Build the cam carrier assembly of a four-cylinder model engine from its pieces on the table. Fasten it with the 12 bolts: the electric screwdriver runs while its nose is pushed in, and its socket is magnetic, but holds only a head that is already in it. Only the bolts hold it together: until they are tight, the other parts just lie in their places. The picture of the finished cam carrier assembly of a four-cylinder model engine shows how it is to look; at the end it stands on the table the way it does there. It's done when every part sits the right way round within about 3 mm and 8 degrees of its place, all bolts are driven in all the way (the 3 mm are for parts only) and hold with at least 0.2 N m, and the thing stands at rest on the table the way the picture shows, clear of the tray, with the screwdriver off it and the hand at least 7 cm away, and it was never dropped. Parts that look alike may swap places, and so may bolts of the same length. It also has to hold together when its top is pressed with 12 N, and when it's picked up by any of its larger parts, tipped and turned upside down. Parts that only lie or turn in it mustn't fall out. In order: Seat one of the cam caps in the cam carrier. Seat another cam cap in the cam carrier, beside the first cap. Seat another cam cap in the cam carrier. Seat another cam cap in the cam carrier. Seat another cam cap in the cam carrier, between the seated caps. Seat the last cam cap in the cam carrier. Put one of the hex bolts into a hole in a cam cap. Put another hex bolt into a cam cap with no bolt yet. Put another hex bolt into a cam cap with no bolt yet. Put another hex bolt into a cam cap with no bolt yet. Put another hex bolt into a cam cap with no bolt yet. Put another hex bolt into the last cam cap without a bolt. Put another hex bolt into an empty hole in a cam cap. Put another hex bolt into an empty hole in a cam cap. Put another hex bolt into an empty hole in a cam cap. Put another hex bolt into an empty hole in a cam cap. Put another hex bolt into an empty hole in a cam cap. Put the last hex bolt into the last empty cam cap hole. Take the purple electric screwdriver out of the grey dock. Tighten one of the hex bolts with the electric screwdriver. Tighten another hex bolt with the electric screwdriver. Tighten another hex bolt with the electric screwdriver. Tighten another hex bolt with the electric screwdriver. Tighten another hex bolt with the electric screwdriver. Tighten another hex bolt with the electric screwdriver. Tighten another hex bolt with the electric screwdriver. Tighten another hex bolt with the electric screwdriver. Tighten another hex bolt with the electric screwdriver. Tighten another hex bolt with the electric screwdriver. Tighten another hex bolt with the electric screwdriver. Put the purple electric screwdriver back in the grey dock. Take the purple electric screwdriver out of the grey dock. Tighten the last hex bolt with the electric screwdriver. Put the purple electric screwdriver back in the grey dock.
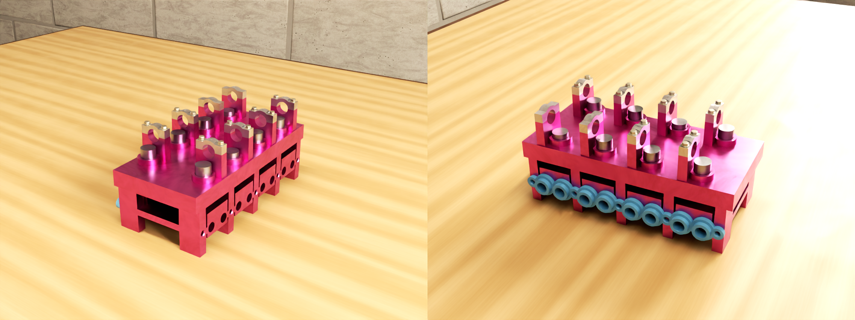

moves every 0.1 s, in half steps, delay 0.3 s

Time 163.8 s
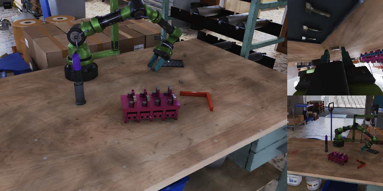C529 R515652598446571455564500423040e495570583

hold
hold
hold
hold
hold
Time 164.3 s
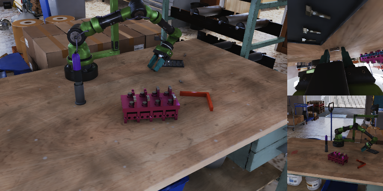C529 R515652598446571454564500423040e495571583

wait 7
R500500500500498500496
hold
R500500500500500500500
hold
R500500500500500500496
hold
R500500500500500500496
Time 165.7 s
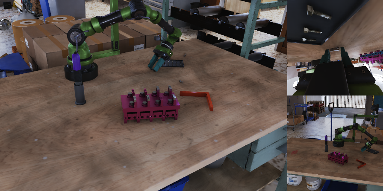C529 R515652598446571454565500424036e495570583

hold
R500500500500500500496
hold
hold
